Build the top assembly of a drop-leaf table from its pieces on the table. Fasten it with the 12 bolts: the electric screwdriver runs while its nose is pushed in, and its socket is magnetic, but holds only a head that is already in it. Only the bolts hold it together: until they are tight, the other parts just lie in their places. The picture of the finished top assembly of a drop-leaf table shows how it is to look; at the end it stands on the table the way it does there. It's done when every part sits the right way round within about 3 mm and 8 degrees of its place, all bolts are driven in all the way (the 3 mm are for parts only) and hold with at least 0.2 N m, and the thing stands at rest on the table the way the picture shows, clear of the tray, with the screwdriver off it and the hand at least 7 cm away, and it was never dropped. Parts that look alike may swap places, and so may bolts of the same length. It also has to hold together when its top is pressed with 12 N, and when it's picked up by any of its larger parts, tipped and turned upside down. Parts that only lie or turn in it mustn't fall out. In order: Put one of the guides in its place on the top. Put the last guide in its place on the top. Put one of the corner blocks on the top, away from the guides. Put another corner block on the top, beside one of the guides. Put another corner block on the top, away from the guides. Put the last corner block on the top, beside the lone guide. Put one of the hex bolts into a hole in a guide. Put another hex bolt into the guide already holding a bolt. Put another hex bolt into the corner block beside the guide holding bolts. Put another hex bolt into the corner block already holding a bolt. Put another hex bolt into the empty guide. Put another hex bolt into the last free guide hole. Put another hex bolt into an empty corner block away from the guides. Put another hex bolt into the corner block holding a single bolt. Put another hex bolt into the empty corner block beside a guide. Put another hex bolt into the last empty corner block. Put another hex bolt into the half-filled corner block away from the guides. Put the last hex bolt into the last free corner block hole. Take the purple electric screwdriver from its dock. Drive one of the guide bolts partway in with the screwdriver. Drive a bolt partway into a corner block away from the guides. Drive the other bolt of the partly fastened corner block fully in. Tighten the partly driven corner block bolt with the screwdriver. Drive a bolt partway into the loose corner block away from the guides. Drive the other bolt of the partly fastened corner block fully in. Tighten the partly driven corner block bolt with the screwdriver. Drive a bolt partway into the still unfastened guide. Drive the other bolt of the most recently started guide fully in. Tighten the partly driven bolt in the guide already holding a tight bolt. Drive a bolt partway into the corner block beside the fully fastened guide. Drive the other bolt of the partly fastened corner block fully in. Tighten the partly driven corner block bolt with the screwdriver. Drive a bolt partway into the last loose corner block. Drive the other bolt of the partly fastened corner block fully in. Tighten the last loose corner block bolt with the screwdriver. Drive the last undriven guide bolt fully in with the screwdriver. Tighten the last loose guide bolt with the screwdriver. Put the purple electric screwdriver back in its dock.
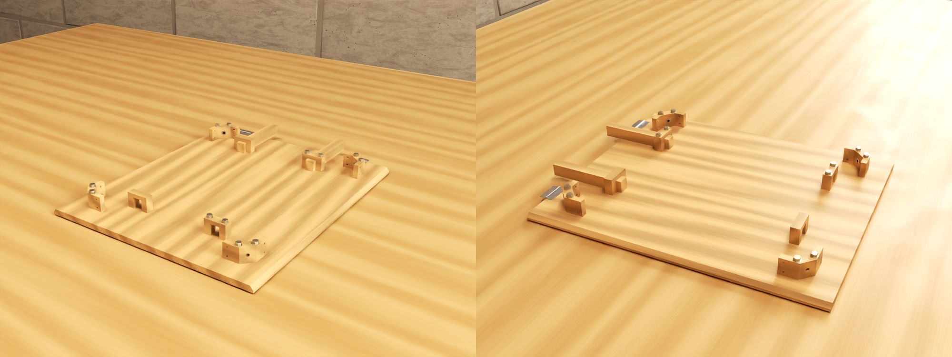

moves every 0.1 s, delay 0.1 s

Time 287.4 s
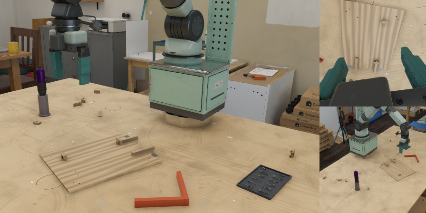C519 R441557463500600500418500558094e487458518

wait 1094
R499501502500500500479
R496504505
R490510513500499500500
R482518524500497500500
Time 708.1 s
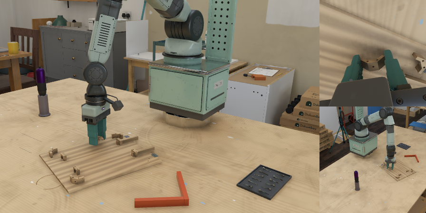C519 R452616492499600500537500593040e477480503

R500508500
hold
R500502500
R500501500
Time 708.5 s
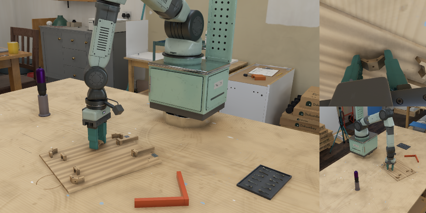C519 R452619492499600499537501593040e475482503

hold
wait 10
R500501500
hold
R500502500
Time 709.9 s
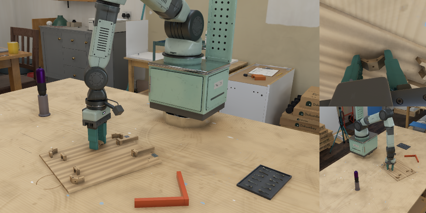C519 R452619492499600499537501593040e475483503

hold
R500501500
R500501500
R500502500
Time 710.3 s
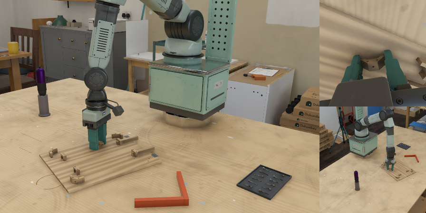C519 R452620492499600500537501593040e475483503

hold
R500502500500500500500
hold
hold
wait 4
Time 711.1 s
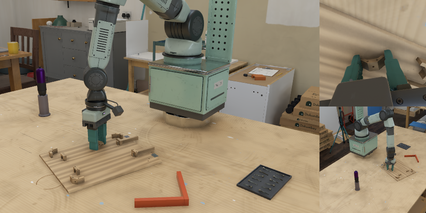C519 R452620492500600500537500593040e475483503

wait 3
R500501500500500500514
R500500500500500500507
hold
R500499500
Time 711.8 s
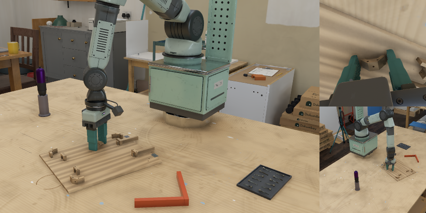C519 R452620492500600500537500593054e475483503

hold
hold
hold
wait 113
R500493500
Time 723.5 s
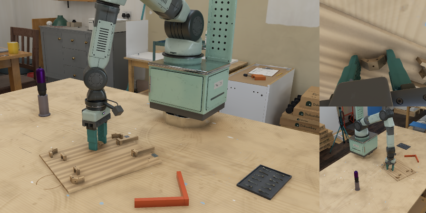C519 R452620492500600500537500593047e475483503

R500483500500500500505
R500483499498500496500
R500490500497500492500
R500496501496500487500
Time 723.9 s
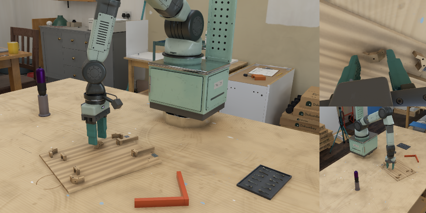C519 R452614492503600498537501593052e476479505

R501497500494499484500
R499496501493500482500
R499496501493500480500
R500496500492500478500
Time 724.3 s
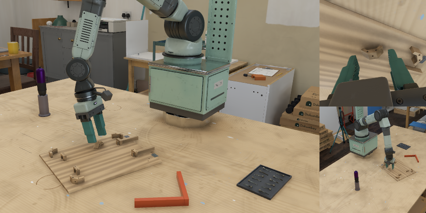C519 R452613492525596490537500593052e465480514

R500496500491500477500
R500495500490500476500
R501495499490500476500
R501495500491500477500
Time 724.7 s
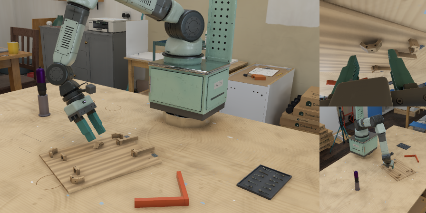C519 R452611492555581479536500593052e453489524

R501496500492500479500
R500497500493500481500
R501497500493500483500
R501498500495500486500
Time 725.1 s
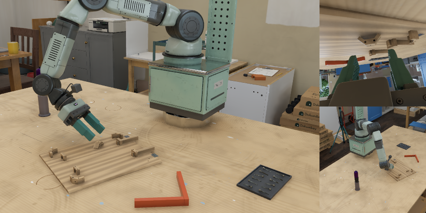C519 R453609492575559471536500593052e444502531

R502498499496500489500
R501499499497500493500
hold
hold
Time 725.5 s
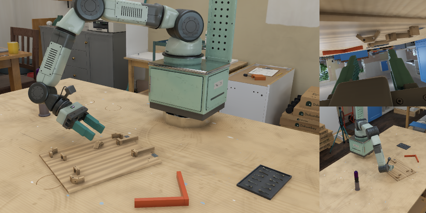C519 R453608492582547468536500593052e441511534

hold
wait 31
R500505500
R501511499501501499500
R501516499
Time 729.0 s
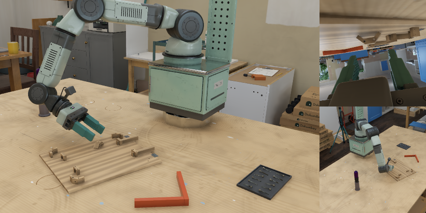C519 R453610492582547468536500593052e441512534

R500517499500500500500
R500515500
R500510500
hold
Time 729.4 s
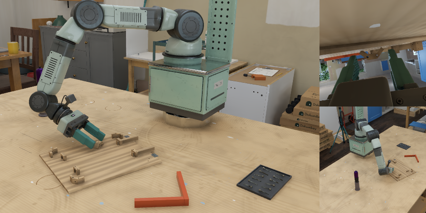C519 R453616492582547468536500593052e440518533

R499501500
R499500500500500500493
hold
hold
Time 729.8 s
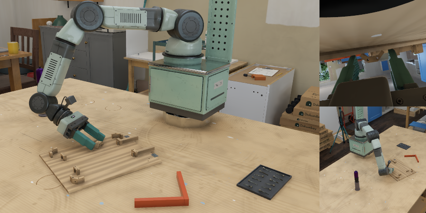C519 R453617492582547468536500593048e440519533

R500500500500500500493
hold
R500500500500500500493
hold
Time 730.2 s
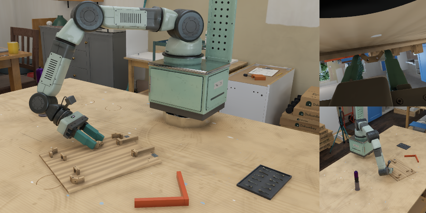C519 R453617492582547468536500593040e440519533

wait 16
R500496500
R500491500
R503484499501500504500
R508479496503499509500
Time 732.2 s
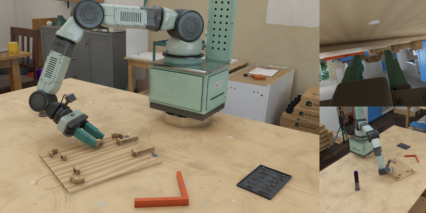C519 R453614492582547468536500593040e440518533

R512480493505498514500
R515486492507497516500
R518491491507497518500
R520493489507497521500
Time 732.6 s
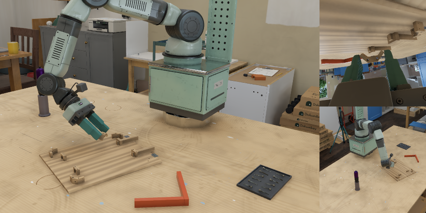C519 R458607489572565475534499594040e446500529

R523495488508496523500
R526496486509496526500
R529497486509496528500
R531498485508496530500
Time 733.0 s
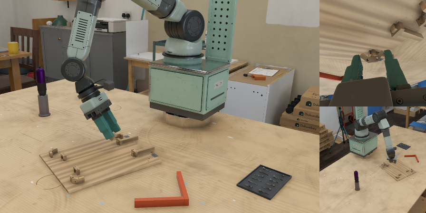C519 R468605484547587486529499596040e461482518

R531500485508496530500
R530501486508496529500
R526502487507496527500e586494462
R525502488506496525500
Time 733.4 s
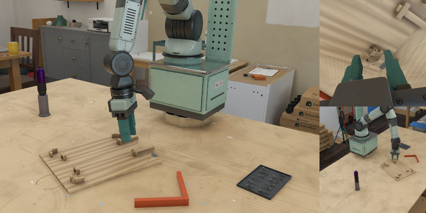C519 R481605478508600499524499597040e491471502

R523503488505497523500e592512473
R522505489504497522500
R519507490504497521500
R518509491504497520500
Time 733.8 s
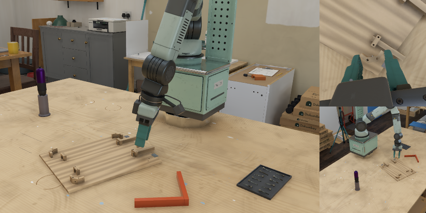C519 R490607473476597505520500598040e528475490

R515510492503498517500
R509510495502498513500
R504508498501499508500
hold
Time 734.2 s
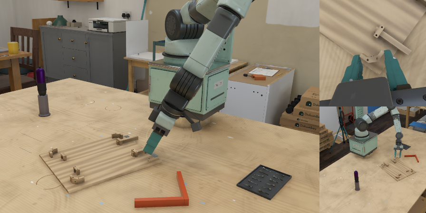C519 R495611470455589508517500599040e559490489

hold
hold
hold
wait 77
R501503500
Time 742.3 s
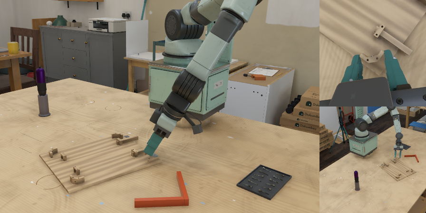C519 R495611470454588508517500599040e562492489

R501507501
R501510501
R500512501
R500510500
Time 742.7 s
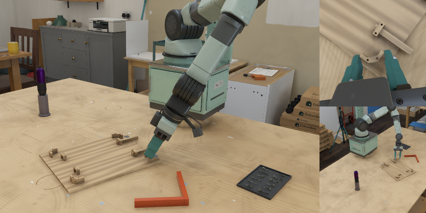C519 R495614470454588508517500599040e562494488

R500507500
R500504500
hold
R500501500
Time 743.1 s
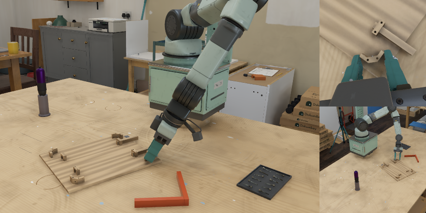C519 R495617471454588508517500599040e561497487

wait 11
R500501500
hold
R500502500
hold
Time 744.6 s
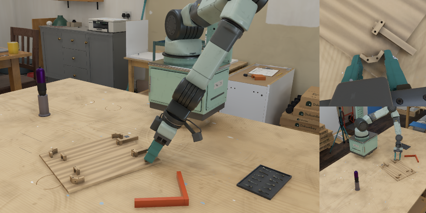C519 R495617471454588508517500599040e561497487

R500501500
R500501500
hold
R500501500
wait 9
R500501500500500500514
R500501500500500500507
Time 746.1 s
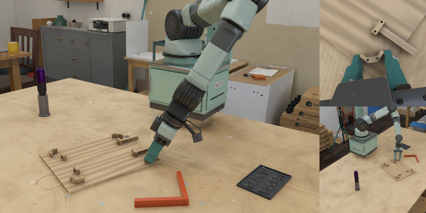C519 R495618471454588508517500599040e561498487

R500500500
hold
hold
hold
